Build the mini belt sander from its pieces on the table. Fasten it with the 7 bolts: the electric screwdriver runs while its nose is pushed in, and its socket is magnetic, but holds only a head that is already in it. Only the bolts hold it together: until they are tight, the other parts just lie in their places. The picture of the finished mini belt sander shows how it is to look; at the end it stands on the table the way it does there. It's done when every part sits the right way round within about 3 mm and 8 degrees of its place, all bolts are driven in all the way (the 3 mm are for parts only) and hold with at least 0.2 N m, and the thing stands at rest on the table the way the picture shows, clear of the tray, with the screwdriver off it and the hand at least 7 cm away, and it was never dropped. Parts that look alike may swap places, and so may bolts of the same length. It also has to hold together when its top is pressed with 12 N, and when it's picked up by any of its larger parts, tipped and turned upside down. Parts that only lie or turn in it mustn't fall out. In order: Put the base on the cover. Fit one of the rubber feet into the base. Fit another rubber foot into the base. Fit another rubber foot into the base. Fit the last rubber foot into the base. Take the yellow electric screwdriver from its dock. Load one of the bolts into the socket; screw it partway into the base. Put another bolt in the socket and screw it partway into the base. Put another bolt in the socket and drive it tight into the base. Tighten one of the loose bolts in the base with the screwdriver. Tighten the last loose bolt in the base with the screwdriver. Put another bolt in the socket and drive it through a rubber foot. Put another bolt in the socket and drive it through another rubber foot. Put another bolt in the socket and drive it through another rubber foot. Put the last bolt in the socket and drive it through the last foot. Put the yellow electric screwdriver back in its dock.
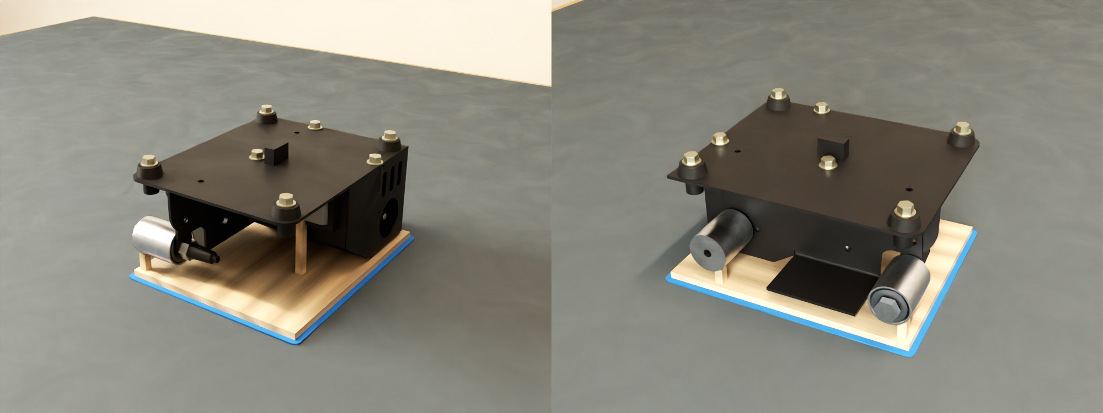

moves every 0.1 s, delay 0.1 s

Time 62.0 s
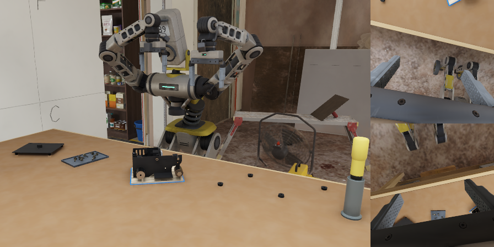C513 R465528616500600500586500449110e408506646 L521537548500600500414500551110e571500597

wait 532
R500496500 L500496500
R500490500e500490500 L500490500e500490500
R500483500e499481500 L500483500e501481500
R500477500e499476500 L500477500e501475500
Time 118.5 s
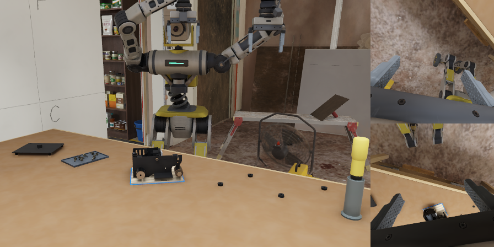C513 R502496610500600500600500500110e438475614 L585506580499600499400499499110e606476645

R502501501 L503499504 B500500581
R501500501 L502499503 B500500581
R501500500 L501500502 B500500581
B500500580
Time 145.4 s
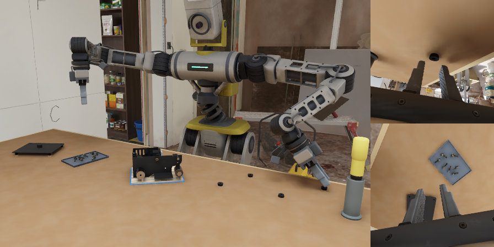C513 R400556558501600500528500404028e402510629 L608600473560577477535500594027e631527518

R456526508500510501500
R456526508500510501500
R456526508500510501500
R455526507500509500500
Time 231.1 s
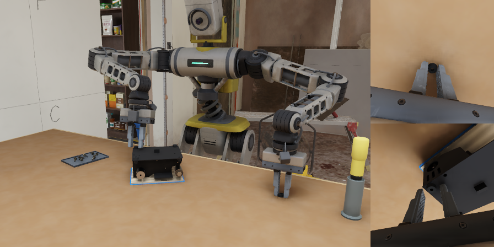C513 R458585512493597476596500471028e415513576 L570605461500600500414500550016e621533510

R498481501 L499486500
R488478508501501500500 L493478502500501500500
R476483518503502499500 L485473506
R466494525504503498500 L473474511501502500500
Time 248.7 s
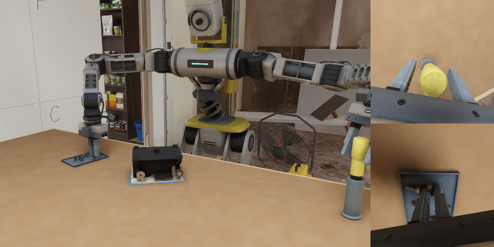C513 R413605546500600499588500452010e402520611 L605568434467594489467499594056e625525511

L500500500500500500460
L500500500500500500460
L499500501500500500490
L499500501500500500490
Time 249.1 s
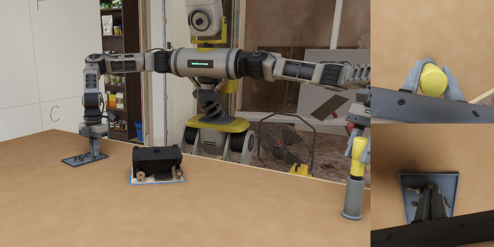C513 R413605546500600499588500452004e402520611 L605568433467594489467500594034e625525511

L499500501500500500490
hold
L499500501501500500500
hold
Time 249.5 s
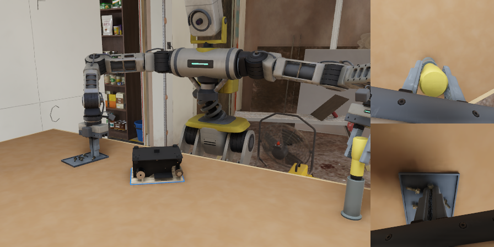C513 R413605546500600499588500452004e402520611 L605568434467594488467501594034e625524512

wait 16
R500499500 L500499501
R500492500 L500492501
R501483500500501499500 L499482501
R508474498500505493500 L500470500e497491496
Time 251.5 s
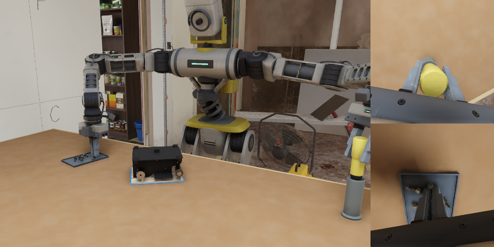C513 R413604546500600500588500452004e402520612 L604567434467594489467500594034e625524512

R515470496499511486500 L500461499
R522474495500518479500 L500454500
R527480493501522473500 L498450501
R529485493504523471500 L493451504
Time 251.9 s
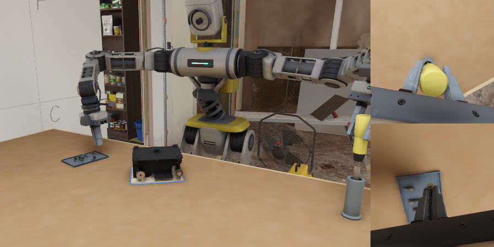C513 R419592545519598497577483439004e401517615 L604551434467594489467499594034e622520509

R528488493506522470500 L486455509
R528489494508521469500 L474469516
R527488494510520469500 L464484524
R527488493512517469500 L459494529
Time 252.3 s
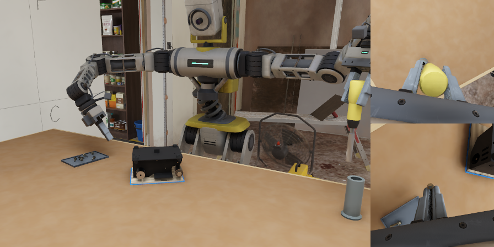C513 R432586542559581492539463416004e401521615 L598533438467594488466500594034e620517507

R527488493514515469500 L457497529
R527488493516514469500e502514490 L457499529
R527487493517512469500 L457499529e506499505
R528486493516508471500 L457499529
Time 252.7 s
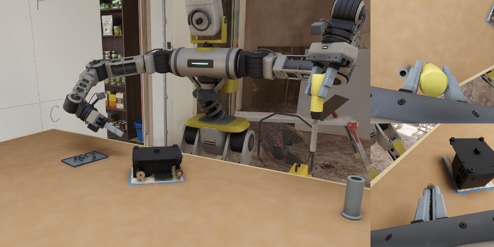C513 R444581539587548488501474404004e402528612 L580531450468594488466500594034e624519511

R528487493515506474500 L456498529
R524490494511504482500 L456500529
R518492495506501490500 L456499528
R510496497502500496500 L457498528
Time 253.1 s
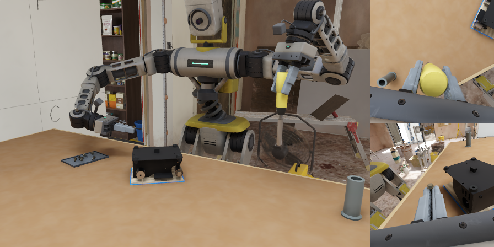C513 R455575535598516485485498401004e404534608 L561531463468594488466500594034e623519510

L457498528e483500485
L458499528
L458499528
L458499528
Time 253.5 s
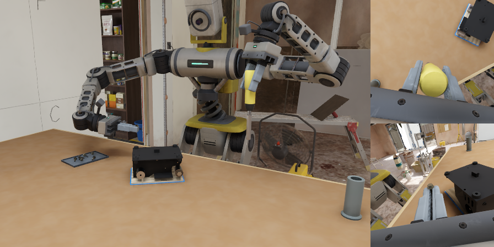C513 R458574535598512486485500401004e404535607 L542530475468594488466500594034e616519503

L457499528
L457498529e467492483
L457498528e467486486
Re499500501 L458497528
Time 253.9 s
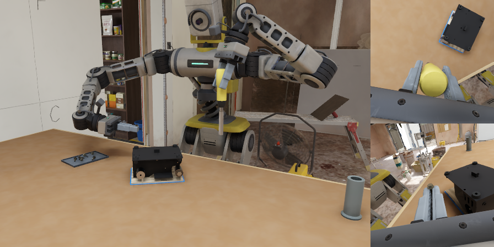C513 R458574535598513486485500401004e404535607 L523530488468594489466500594034e601518495

L458498528e458491488
L457499528e460483492
L458497528e461478496
L458499528
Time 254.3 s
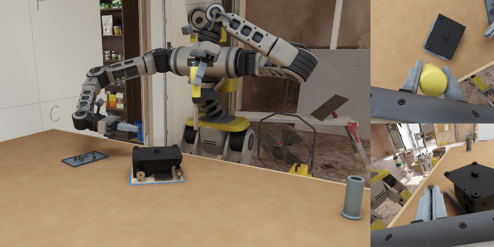C513 R458574534598513486485500401004e405534607 L505529500468594488466500594034e583512490

L457497527
L458498528
L458498528
L458499528
